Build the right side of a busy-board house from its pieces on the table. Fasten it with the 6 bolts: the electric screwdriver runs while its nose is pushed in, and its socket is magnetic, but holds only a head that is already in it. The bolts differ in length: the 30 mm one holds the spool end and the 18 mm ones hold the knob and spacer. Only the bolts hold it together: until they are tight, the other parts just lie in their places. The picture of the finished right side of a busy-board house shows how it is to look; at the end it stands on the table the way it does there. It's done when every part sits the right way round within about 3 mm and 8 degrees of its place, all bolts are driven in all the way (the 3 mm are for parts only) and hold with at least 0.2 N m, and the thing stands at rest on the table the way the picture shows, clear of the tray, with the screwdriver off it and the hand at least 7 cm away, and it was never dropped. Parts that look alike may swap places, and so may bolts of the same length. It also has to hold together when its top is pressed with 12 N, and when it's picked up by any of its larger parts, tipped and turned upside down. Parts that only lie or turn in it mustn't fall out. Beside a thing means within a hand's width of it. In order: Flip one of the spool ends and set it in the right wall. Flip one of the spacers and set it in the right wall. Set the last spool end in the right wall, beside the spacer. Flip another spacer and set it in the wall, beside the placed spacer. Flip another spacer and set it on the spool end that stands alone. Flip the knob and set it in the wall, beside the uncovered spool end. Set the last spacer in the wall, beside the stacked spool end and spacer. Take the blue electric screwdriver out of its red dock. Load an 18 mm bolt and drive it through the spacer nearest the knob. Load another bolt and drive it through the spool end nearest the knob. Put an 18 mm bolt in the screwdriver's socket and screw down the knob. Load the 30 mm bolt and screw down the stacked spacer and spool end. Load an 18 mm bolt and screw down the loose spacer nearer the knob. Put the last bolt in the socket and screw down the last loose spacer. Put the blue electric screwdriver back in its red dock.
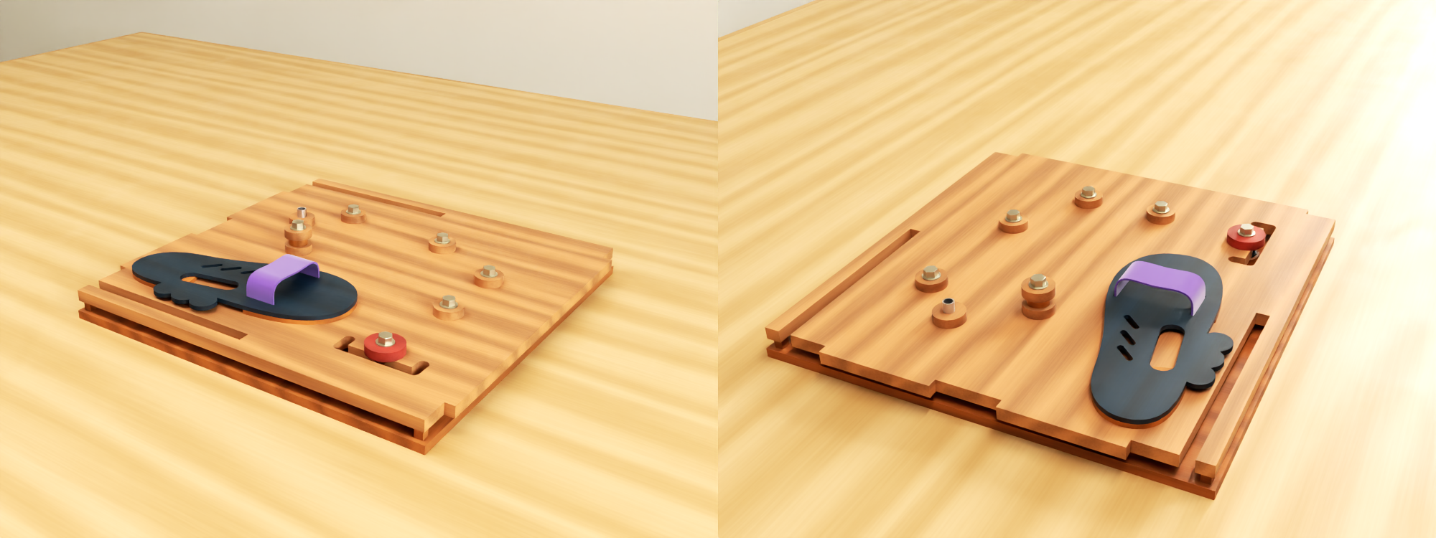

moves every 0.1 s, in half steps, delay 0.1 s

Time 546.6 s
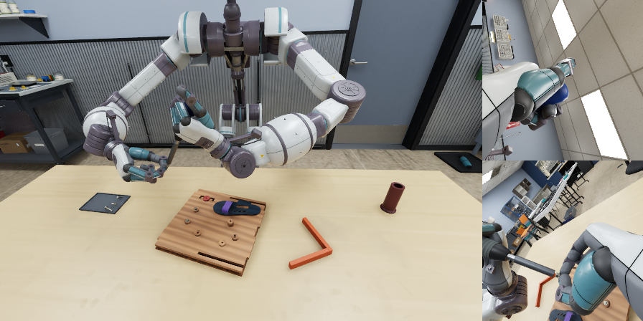C532 R444583375596525510507512401000t524549634i528567635m509556579e346575502 L458531382453427550550525583000t586383598i531458589m507459573e586557437

R502498500500500498500
R502496500
R502496500500500498500
R502496500
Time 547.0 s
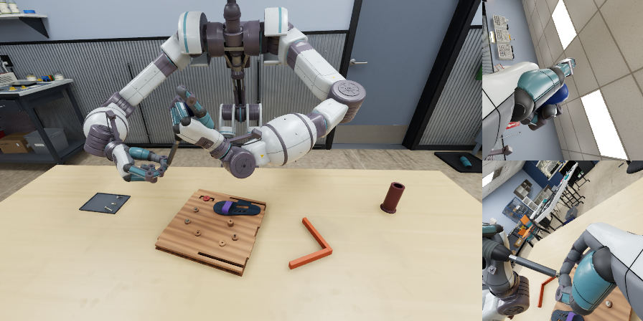C532 R444582375597524510507512401000t524549634i528567635m509556579e347576502 L458531382453427550550525583000t586383598i531458589m507459573e586557437

hold
hold
hold
hold
Rt503511495
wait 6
